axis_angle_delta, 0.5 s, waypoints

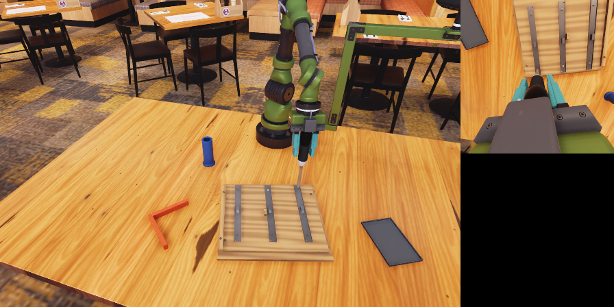R 313 135 179, 21 6 -98, 35 -94 2, 39. Camera 1059 164 720, -75 -26 -60, -31 95 -2

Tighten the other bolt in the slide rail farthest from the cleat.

position: -0.1 0.0 -0.8; gripper: 2.9
